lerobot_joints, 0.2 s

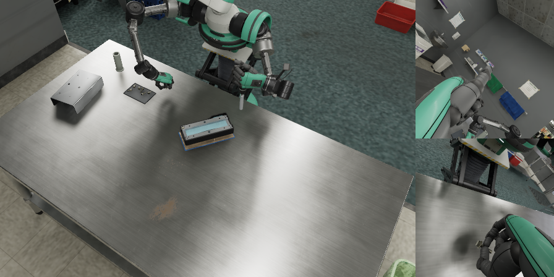R joints 116 36 -114 89 137 -81 -106, 468 -109 26, 0 0 -100, -83 55 0, 0, tips 19 40 104, 19 55 106, 7 45 63, -10 43 56, -22 42 51. L joints 69 36 16 74 119 -96 43, 519 324 423, -39 -91 10, -91 37 -17, 0, tips 66 -95 79, 22 -43 75, 5 -41 74, -11 -38 72, -29 -43 73. Torso joints 136. Base. Camera 1542 853 1349, -53 -35 -77, -54 84 -1
{"right_j1.pos": 116.4, "right_j2.pos": 36.5, "right_j3.pos": -114.0, "right_j4.pos": 88.9, "right_j5.pos": 136.7, "right_j6.pos": -80.8, "right_j7.pos": -106.1, "right_grip.pos": 0, "right_thumb_x.pos": 19.0, "right_thumb_y.pos": 40.4, "right_thumb_z.pos": 104.3, "right_index_x.pos": 18.9, "right_index_y.pos": 54.7, "right_index_z.pos": 106.5, "right_middle_x.pos": 6.7, "right_middle_y.pos": 45.1, "right_middle_z.pos": 62.5, "right_ring_x.pos": -10.0, "right_ring_y.pos": 43.1, "right_ring_z.pos": 56.0, "right_little_x.pos": -21.9, "right_little_y.pos": 42.0, "right_little_z.pos": 50.6, "left_j1.pos": 68.8, "left_j2.pos": 35.9, "left_j3.pos": 16.4, "left_j4.pos": 74.4, "left_j5.pos": 119.4, "left_j6.pos": -95.7, "left_j7.pos": 42.9, "left_grip.pos": 0, "left_thumb_x.pos": 66.4, "left_thumb_y.pos": -94.7, "left_thumb_z.pos": 79.3, "left_index_x.pos": 21.6, "left_index_y.pos": -42.9, "left_index_z.pos": 74.5, "left_middle_x.pos": 5.1, "left_middle_y.pos": -41.2, "left_middle_z.pos": 73.6, "left_ring_x.pos": -11.1, "left_ring_y.pos": -38.3, "left_ring_z.pos": 71.8, "left_little_x.pos": -28.7, "left_little_y.pos": -43.1, "left_little_z.pos": 73.3, "t1.pos": 136.5, "forward.pos": 0.0, "left.pos": 0.0, "turn_left.pos": 0.0}

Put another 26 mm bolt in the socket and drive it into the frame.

{"right_j1.pos": 116.1, "right_j2.pos": 36.4, "right_j3.pos": -114.9, "right_j4.pos": 89.1, "right_j5.pos": 136.5, "right_j6.pos": -79.6, "right_j7.pos": -106.8, "right_grip.pos": 0, "right_thumb_x.pos": 20.8, "right_thumb_y.pos": 52.1, "right_thumb_z.pos": 97.9, "right_index_x.pos": 21.7, "right_index_y.pos": 42.6, "right_index_z.pos": 98.5, "right_middle_x.pos": 6.7, "right_middle_y.pos": 45.1, "right_middle_z.pos": 62.5, "right_ring_x.pos": -10.2, "right_ring_y.pos": 43.3, "right_ring_z.pos": 55.9, "right_little_x.pos": -21.4, "right_little_y.pos": 41.7, "right_little_z.pos": 50.9, "left_j1.pos": 69.3, "left_j2.pos": 36.1, "left_j3.pos": 16.2, "left_j4.pos": 74.3, "left_j5.pos": 119.3, "left_j6.pos": -95.9, "left_j7.pos": 42.9, "left_grip.pos": 0, "left_thumb_x.pos": 63.5, "left_thumb_y.pos": -96.2, "left_thumb_z.pos": 79.2, "left_index_x.pos": 21.6, "left_index_y.pos": -42.9, "left_index_z.pos": 71.7, "left_middle_x.pos": 5.2, "left_middle_y.pos": -41.6, "left_middle_z.pos": 69.0, "left_ring_x.pos": -11.3, "left_ring_y.pos": -39.0, "left_ring_z.pos": 68.4, "left_little_x.pos": -28.7, "left_little_y.pos": -43.1, "left_little_z.pos": 72.0, "t1.pos": 135.2, "forward.pos": 0.0, "left.pos": 0.2, "turn_left.pos": 0.0}
